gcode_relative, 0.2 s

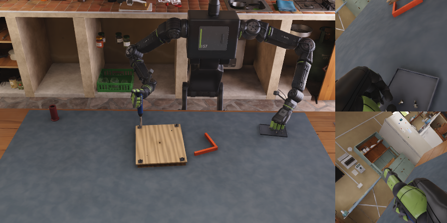R 445 -379 226, 94 34 -5, 34 -93 13, 0, tips 65 95 80, 22 44 70, 5 43 72, -11 40 73, -29 44 71. L 383 350 14, -1 -6 -100, -71 70 -4, 0, tips 18 -37 106, 18 -58 108, 6 -43 74, -10 -40 66, -21 -40 60. Base. Camera 1916 -252 1201, -82 0 -57, 0 100 1

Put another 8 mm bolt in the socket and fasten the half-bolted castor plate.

T1 G91 G1 X0.8 Y-0.8 Z7.5
T2 G91 G1 X0.3 Y-0.4 Z0.0
